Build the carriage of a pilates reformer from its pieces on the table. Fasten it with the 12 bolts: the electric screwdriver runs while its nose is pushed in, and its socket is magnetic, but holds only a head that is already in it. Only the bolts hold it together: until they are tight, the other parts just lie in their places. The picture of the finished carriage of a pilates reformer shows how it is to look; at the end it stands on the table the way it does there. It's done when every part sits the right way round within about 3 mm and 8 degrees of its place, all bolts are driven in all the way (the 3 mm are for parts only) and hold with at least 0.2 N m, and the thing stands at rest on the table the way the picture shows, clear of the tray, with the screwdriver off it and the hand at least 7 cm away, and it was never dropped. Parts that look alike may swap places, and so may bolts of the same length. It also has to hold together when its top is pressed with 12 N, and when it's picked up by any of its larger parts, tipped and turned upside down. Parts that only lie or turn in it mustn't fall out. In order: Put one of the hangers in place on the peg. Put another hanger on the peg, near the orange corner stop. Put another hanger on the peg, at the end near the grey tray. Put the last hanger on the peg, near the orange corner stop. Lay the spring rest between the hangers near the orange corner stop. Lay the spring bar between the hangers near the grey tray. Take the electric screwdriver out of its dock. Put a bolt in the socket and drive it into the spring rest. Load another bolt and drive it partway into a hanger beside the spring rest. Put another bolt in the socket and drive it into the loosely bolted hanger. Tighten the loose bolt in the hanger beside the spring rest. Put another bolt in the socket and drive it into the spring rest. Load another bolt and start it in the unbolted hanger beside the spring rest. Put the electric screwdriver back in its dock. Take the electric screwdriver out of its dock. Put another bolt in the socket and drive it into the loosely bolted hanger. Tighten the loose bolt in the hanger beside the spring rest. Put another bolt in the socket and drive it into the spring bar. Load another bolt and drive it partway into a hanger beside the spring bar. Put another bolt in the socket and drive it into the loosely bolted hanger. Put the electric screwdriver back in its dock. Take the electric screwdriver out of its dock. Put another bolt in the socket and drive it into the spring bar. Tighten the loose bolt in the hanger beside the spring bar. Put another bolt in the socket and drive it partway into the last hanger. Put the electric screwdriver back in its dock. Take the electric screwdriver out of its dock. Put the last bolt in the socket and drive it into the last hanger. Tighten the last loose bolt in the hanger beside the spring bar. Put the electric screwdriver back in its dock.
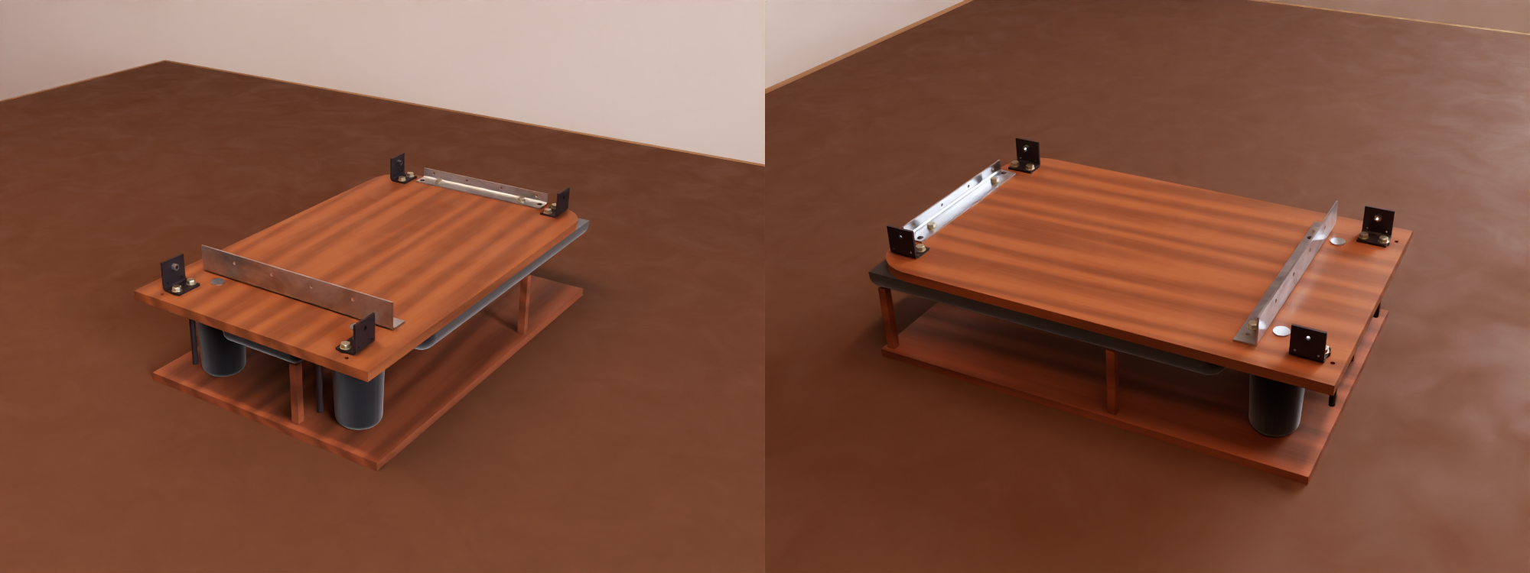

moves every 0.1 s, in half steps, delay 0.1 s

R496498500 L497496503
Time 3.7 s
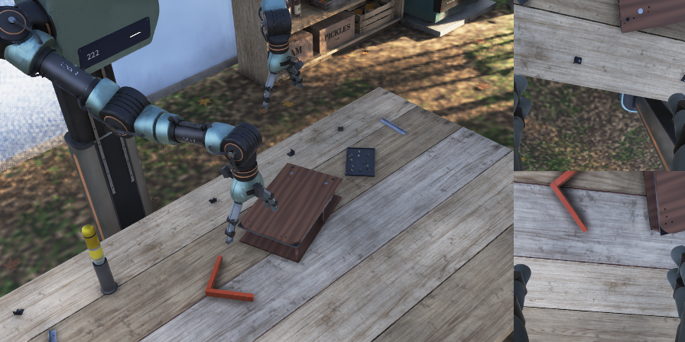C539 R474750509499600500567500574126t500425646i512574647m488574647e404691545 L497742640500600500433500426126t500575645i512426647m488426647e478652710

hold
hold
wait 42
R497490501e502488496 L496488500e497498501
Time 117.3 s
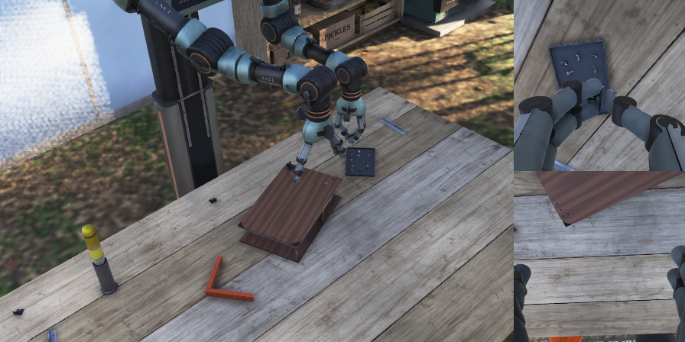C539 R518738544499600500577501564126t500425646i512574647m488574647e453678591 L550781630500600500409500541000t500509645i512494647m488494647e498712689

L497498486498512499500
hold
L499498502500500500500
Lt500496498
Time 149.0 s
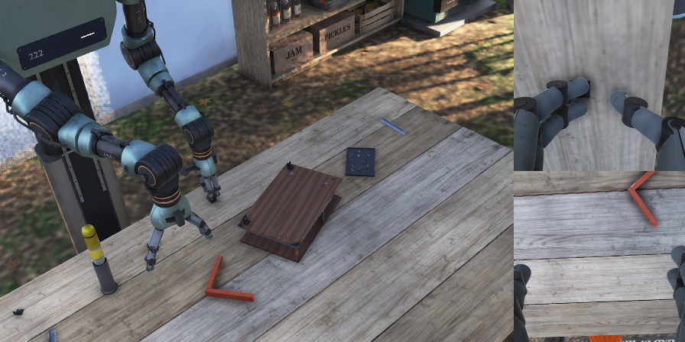C539 R436738477499600500577501564126t500425646i512574647m488574647e371678523 L435809605500600499448501585020t500519646i512482647m488482647e392707656

L508502486
L509502484
L508504486
L508506486
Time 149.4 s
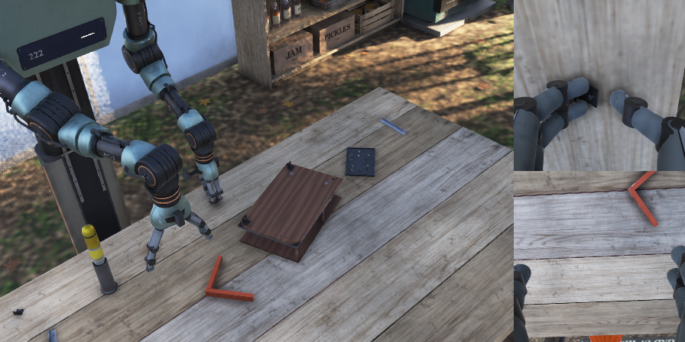C539 R436738477499600500577501564126t500425646i512574647m488574647e371678523 L437810602500600499448501585020t500519646i512482647m488482647e393708652

L508502486
L505496487
L504494491
hold
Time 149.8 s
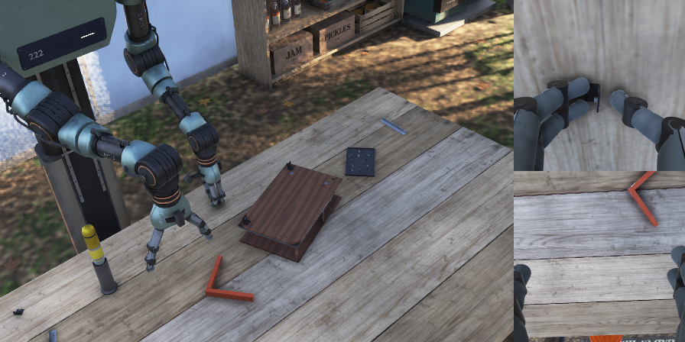C539 R436738477499600500577501564126t500425646i512574647m488574647e371678523 L439810599500600499448501585019t500519646i512483647m488482647e395709650

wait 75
Lt500498500i500502500m500502500
Lt500495500i500505500m500505500
Lt500495500i500505500m500505500
Lt500495500i500505500m500506500
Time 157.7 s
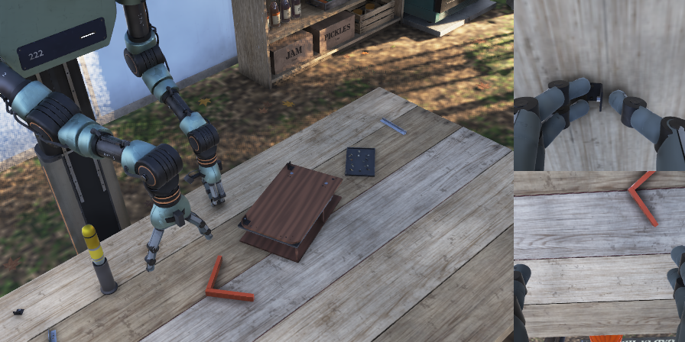C539 R436738477499600500577501564126t500425646i512574647m488574647e371678523 L439810599500600499448501585013t500516646i512485647m488485647e395709650

Lt500495500i500506500m500506500
Lt500495500i500506500m500506500
Lt500495500i500506500m500506500
Lt500495500i500505500m500505500
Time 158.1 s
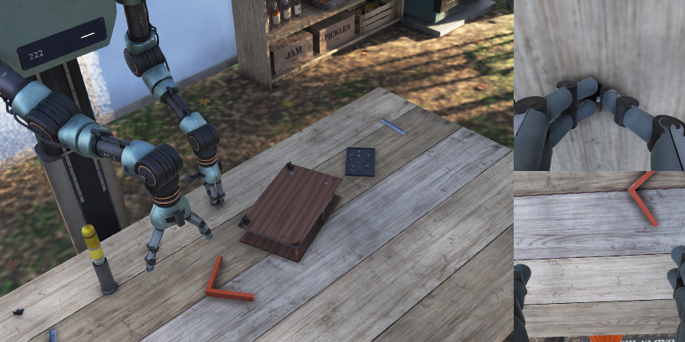C539 R436738477499600500577501564126t500425646i512574647m488574647e371678523 L439810599500600499448501585001t500510646i512492647m488491647e395709650

Lt500498499i500502499m500502499
Lt500497498i500502498m500502498
hold
Lt500495499i500504499m500504499
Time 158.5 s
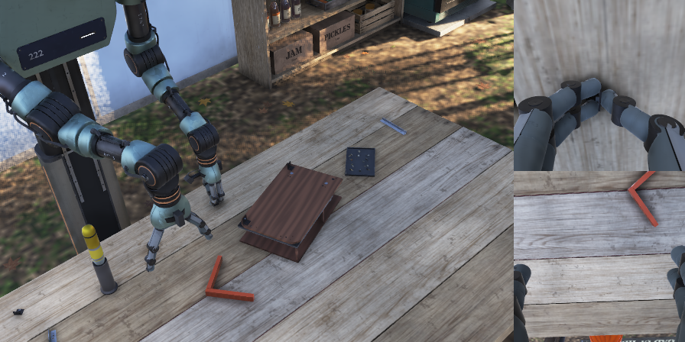C539 R436738477499600500577501564126t500425646i512574647m488574647e371678523 L439810599500600499448501585000t500509645i512493647m488493647e395709650

Lt500496499
hold
hold
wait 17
L498486499
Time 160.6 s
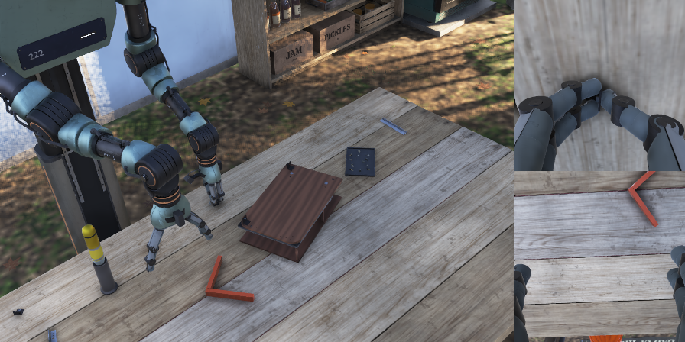C539 R436738477499600500577501564126t500425646i512574647m488574647e371678523 L439810599500600499448501585000t500508646i512494647m488493647e395709650

L499470497
L502452494500508500500
L507438488500518500500
L516432476500536500500
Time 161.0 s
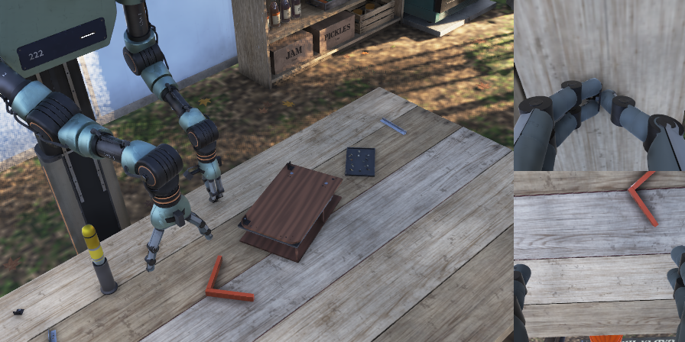C539 R436738477499600500577501564126t500425646i512574647m488574647e371678523 L439802598500600499452501587000t500508646i512494647m488493647e393708653

L527434466503554499500
L536442459501564498500
L535456458500566500500
L534464460500566500500
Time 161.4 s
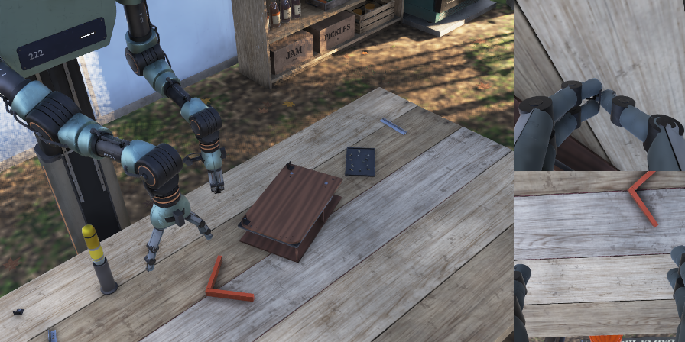C539 R436738477499600500577501564126t500425646i512574647m488574647e371678523 L446789590500600500491501600000t500508646i512494647m488493647e398710649

L533468462502564501500
L536472461500566500500
L533476462500566500500
L531480461500564500500
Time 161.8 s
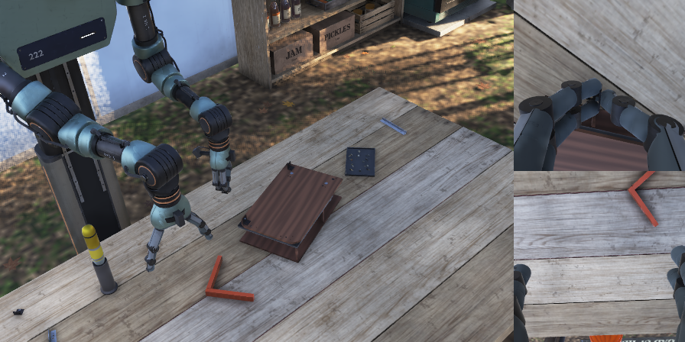C539 R436738477499600500577501564126t500425646i512574647m488574647e371678523 L454783581500600500539500592000t500508646i512494647m488493647e405712641

L531482457500564500500
L532484455500566500500
L533486457500566500500
L534488460500566500500
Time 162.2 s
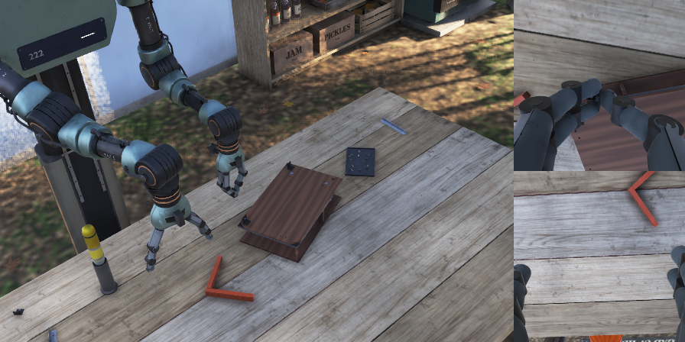C539 R436738477499600500577501564126t500425646i512574647m488574647e371678523 L461779571500600501578500562000t500508646i512494647m488493647e411712631

L533490462498566499500
L531490461498564499500
L531492461501564498500
L534494460501566498500
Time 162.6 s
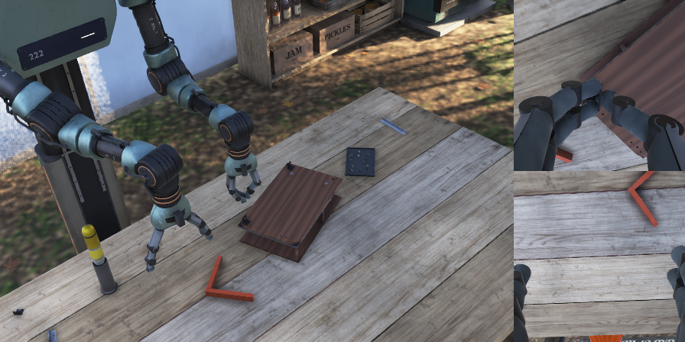C539 R436738477499600500577501564126t500425646i512574647m488574647e371678523 L469778563500600501599500517000t500508646i512494647m488493647e418711621

L531498461498564499500
L531502461498562499500m500504498
L530506463500558500500
L525512471501546498500
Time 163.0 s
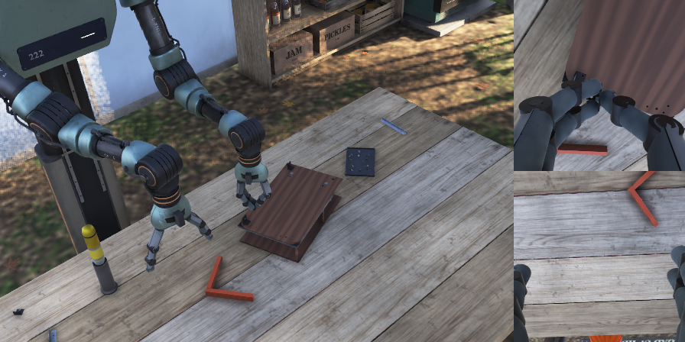C539 R436738477499600500577501564126t500425646i512574647m488574647e371678523 L475778555500600500597500475000t500508646i512494647m488493647e423709614

L514516482499532497500
L505510493498516499500
hold
L497498501500500500500
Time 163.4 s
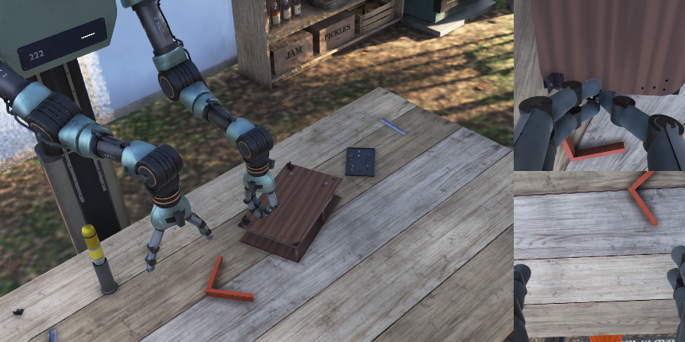C539 R436738476499600500577501564126t500425646i512574647m488574647e371678523 L480781550501600500587500451000t500508646i512494647m488493647e427707608

L497498501
hold
hold
Lm500503499
hold
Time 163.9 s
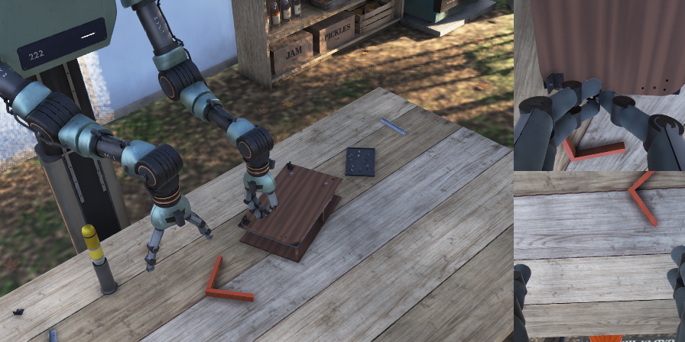C539 R436738477499600500577501564126t500425646i512574647m488574647e371678523 L480781550500600500587500451000t500508646i512494647m488493647e427706608

hold
B500503500
B500513500
B500525500
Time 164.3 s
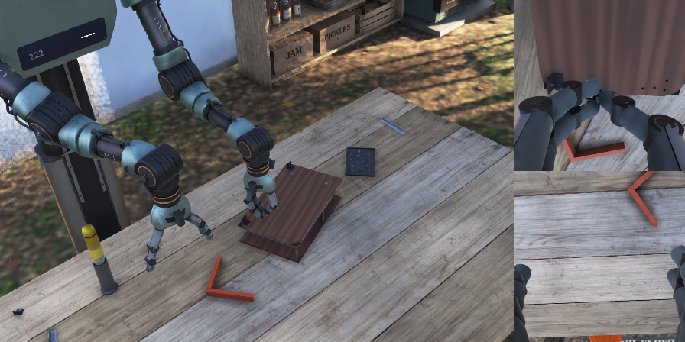C539 R436738477499600500577500564126t500425646i512574647m488574647e372678525 L480781550501600500587500451000t500508646i512494647m488493647e429707610

B500537500
B501547500
B501555500
B501560499
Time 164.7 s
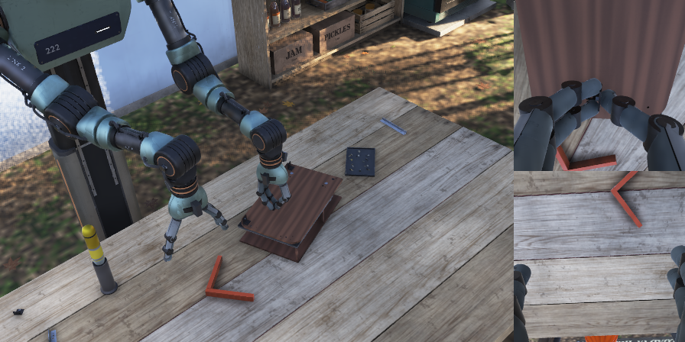C539 R450738488499600500577500564126t500425646i512574647m488574647e388678537 L494781561501600501587500451000t500508646i512494647m488493647e445706622

B500561499
B500562500
B500560500
B501556500
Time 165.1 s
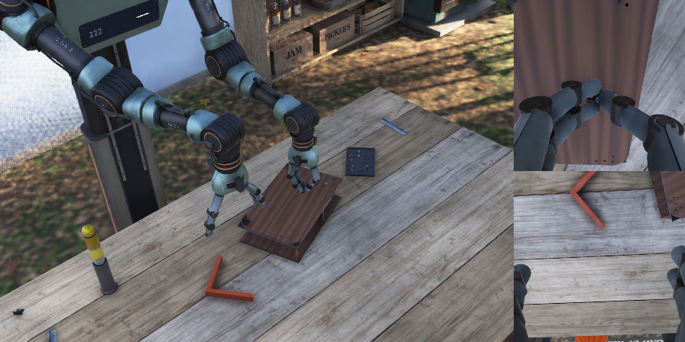C539 R471738505499600500577500564126t500425646i512574647m488574647e409678554 L515781579501600500587500451000t500508646i512494647m488493647e465707639

B501547500
B500539500
B500527500
B500516500
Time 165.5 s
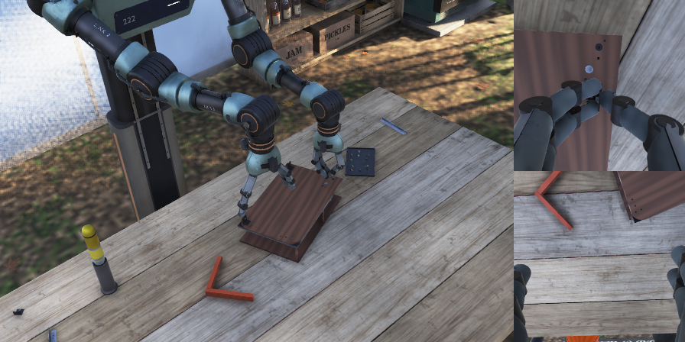C539 R487738518499600500577501564126t500425646i512574647m488574647e422679565 L531782591500600500587500450000t500508646i512494647m488493647e479707650

hold
hold
hold
hold
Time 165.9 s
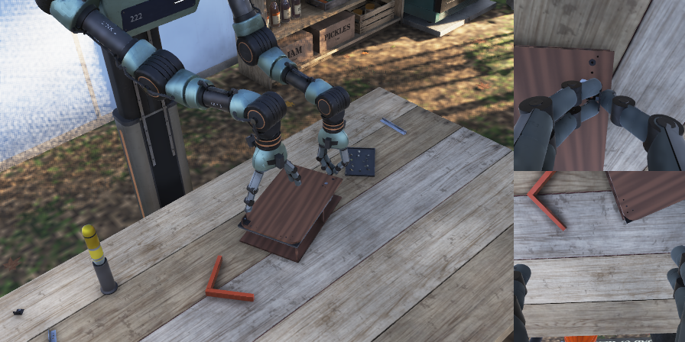C539 R488738519499600500577500564126t500425646i512574647m488574647e423679566 L532781592501600500587500450000t500508646i512494647m488493647e480707651

hold
hold
hold
hold
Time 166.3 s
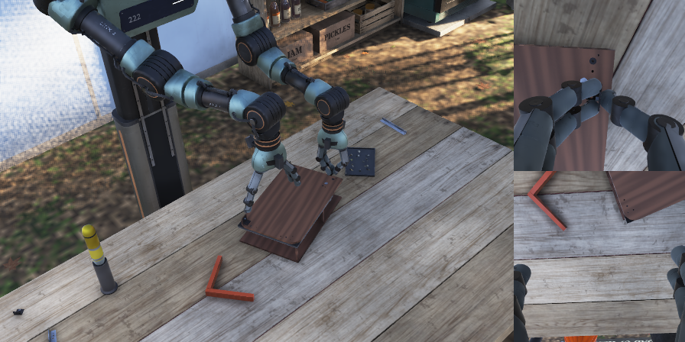C539 R488738519499600500577501564126t500425646i512574647m488574647e423678566 L532781593500600500587500451000t500508646i512494647m488493647e480706651

hold
hold
hold
hold
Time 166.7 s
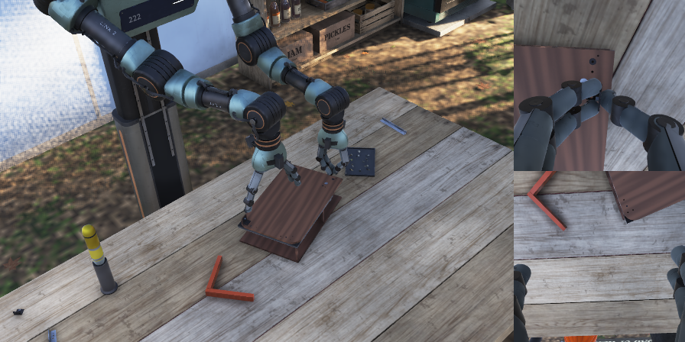C539 R488738519499600500577500564126t500425646i512574647m488574647e423678566 L532781592501600500587500450000t500508646i512494647m488493647e480706651

hold
hold
hold
hold
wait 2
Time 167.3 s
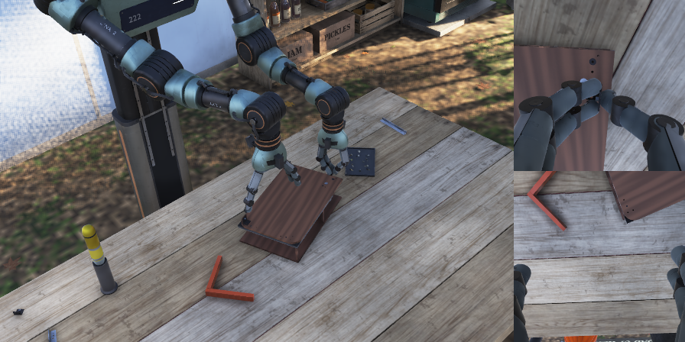C539 R488738519499600500577501564126t500425646i512574647m488574647e423678566 L532781592500600500587500450000t500508646i512494647m488493647e480706651

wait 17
Li500504498
hold
hold
hold
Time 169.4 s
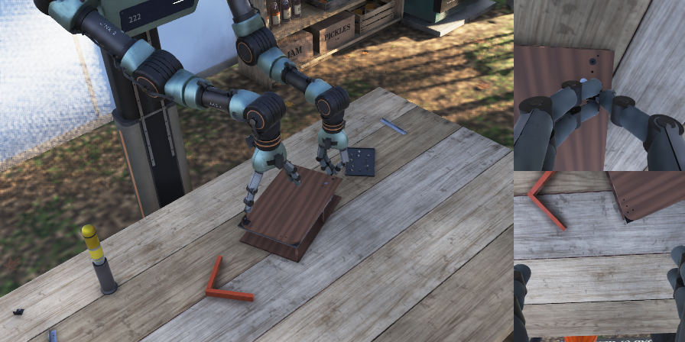C539 R488738519499600500577501564126t500425646i512574647m488574647e423678566 L532781592500600500587500450000t500508646i512494647m488493647e480706651

Li500503499
hold
hold
hold
hold
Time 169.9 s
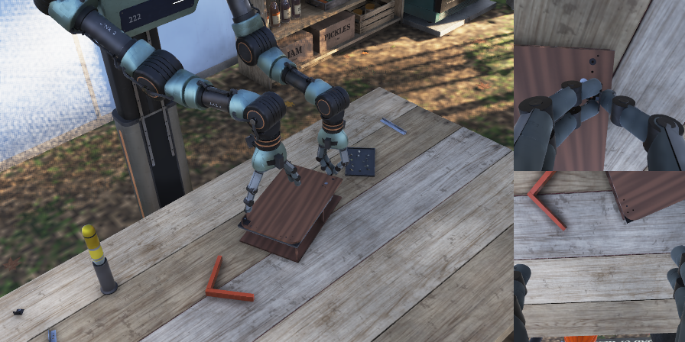C539 R488738519499600500577501564126t500425646i512574647m488574647e423678566 L532781592500600500587500450000t500508646i512494647m488493647e480706651

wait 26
L501506507500498500500
L506522518500494500500
L507534520500494500500
L503536514500496500500
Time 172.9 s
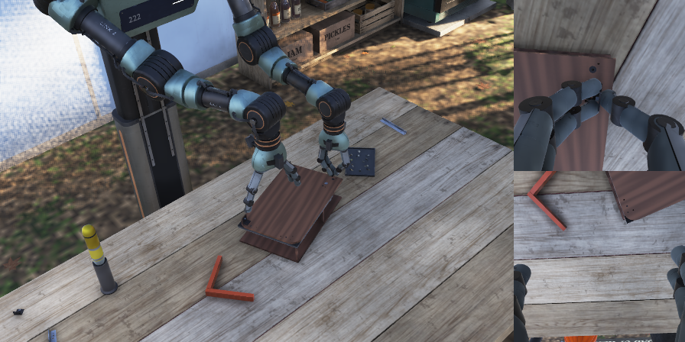C539 R488738519499600500577501564126t500425646i512574647m488574647e423678566 L533786595500600501588500453000t500508646i512494647m488493647e481706652

L500532506
L499520502
L497508501
hold
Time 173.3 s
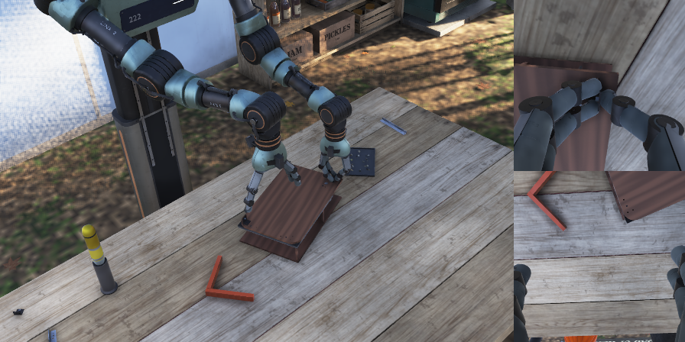C539 R488738519499600500577501564126t500425646i512574647m488574647e423678566 L534791596500600501589500454000t500508646i512494647m488493647e483705651

hold
hold
hold
hold
hold
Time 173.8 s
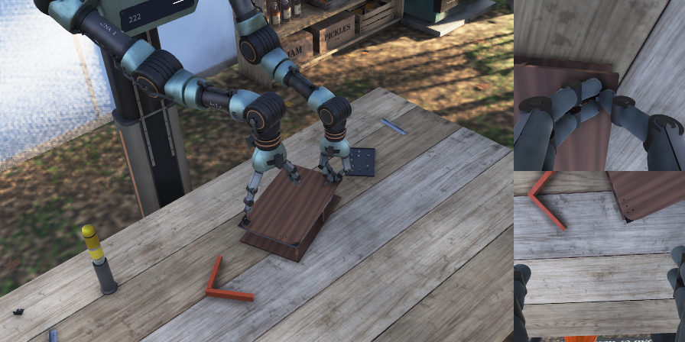C539 R488738519499600500577501564126t500425646i512574647m488574647e423678566 L534791596500600500589500454000t500508646i512494647m488493647e482706651

hold
Lt500498499i500502499m500502499
Lt500501500i500501500m500501500
Lt500502500i500498500m500498500
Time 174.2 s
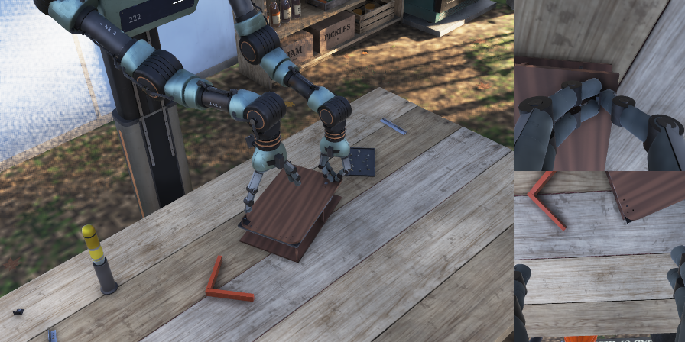C539 R488738519499600500577501564126t500425646i512574647m488574647e423678566 L534791596500600500589500454000t500509646i512494647m488493647e482706651

Lt500502500i500497500m500497500
Lt500503500i500495500m500495500
Lt500507500i500491500m500492500
hold
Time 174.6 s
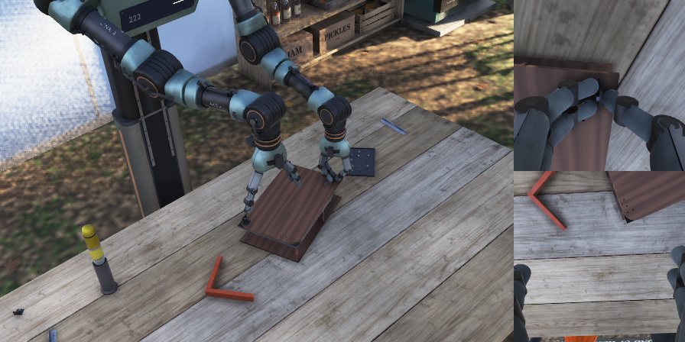C539 R488738519499600500577501564126t500425646i512574647m488574647e423678566 L534791596500600500589500454008t500513646i512488647m488488647e482706651

hold
Li500498500
Lt500500499
Lm500500499
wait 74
L497492501
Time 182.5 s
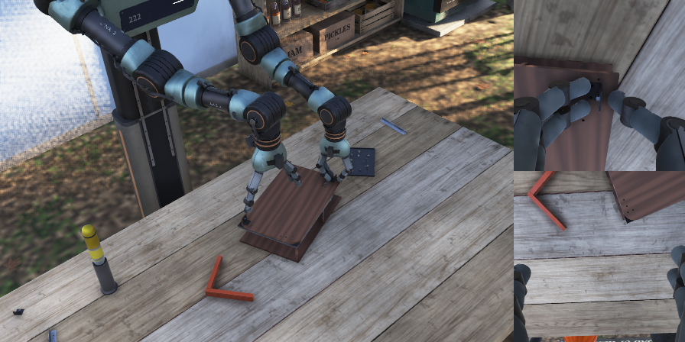C539 R488738519499600500577501564126t500425646i512574647m488574647e423678566 L534791596500600500589500454016t500517645i512484647m488484646e482706651

L497474501
L504454500
L519440495
L542438492
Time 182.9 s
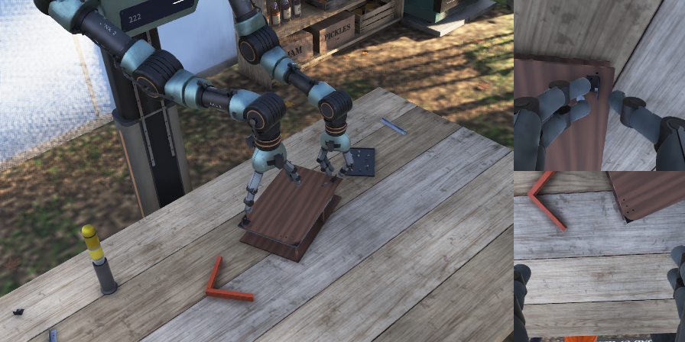C539 R488738519499600500577501564126t500425646i512574647m488574647e423678566 L536783595500600500589500454016t500517645i512484647m488484646e483706652

L570454488
L579476487
L560492490
L537498494
